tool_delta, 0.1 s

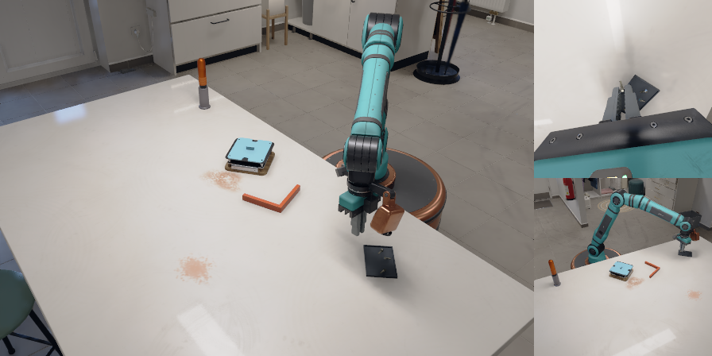R 238 855 1011, 4 100 -5, 76 0 65, 8. Base. Camera 1691, 0 57 82, 100 0 0

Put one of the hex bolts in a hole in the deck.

R563510482500488500492 B500500500
